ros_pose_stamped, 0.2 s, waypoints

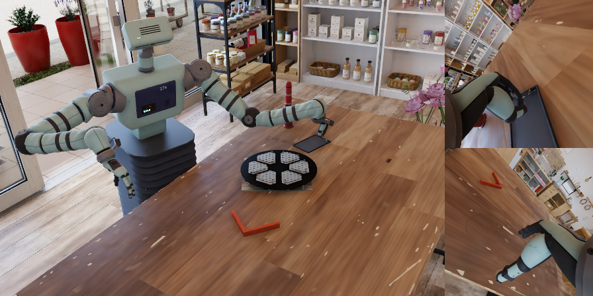R 454 -319 149, 1 0 -100, 98 17 1, 81, tips 13 -11 103, 18 87 105, 3 89 105. L 472 623 30, -6 -7 -100, 40 -92 4, 0, tips 15 -34 90, 16 -46 91, 6 -36 57. Base. Camera 1763 -736 1007, -74 47 -48, 57 82 -7
right_pose: {position: {x: 0.4540, y: -0.3191, z: 0.1487}, orientation: {x: 0.643, y: 0.766, z: 0.003, w: 0.002}}
right_gripper: {position: 0.0806}
right_thumb: {thumb_x: 0.0130, thumb_y: -0.0105, thumb_z: 0.1030}
right_index: {index_x: 0.0176, index_y: 0.0874, index_z: 0.1048}
right_middle: {middle_x: 0.0031, middle_y: 0.0891, middle_z: 0.1053}
left_pose: {position: {x: 0.4722, y: 0.6227, z: 0.0305}, orientation: {x: 0.978, y: 0.204, z: -0.036, w: 0.027}}
left_gripper: {position: 0.0000}
left_thumb: {thumb_x: 0.0147, thumb_y: -0.0342, thumb_z: 0.0898}
left_index: {index_x: 0.0157, index_y: -0.0455, index_z: 0.0908}
left_middle: {middle_x: 0.0057, middle_y: -0.0365, middle_z: 0.0570}
base: {forward: 0.0000, left: 0.0000, turn_left: 0.000}

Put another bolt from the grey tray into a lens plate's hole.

right_pose: {position: {x: 0.4542, y: -0.3192, z: 0.1485}, orientation: {x: 0.643, y: 0.766, z: 0.003, w: 0.002}}
right_thumb: {thumb_x: 0.0132, thumb_y: -0.0106, thumb_z: 0.1030}
right_index: {index_x: 0.0176, index_y: 0.0888, index_z: 0.1040}
right_middle: {middle_x: 0.0031, middle_y: 0.0893, middle_z: 0.1052}
left_pose: {position: {x: 0.4717, y: 0.6223, z: 0.0322}, orientation: {x: 0.983, y: 0.169, z: -0.054, w: 0.034}}
left_gripper: {position: 0.0005}
left_thumb: {thumb_x: 0.0142, thumb_y: -0.0344, thumb_z: 0.0896}
left_index: {index_x: 0.0159, index_y: -0.0439, index_z: 0.0898}
left_middle: {middle_x: 0.0057, middle_y: -0.0364, middle_z: 0.0571}
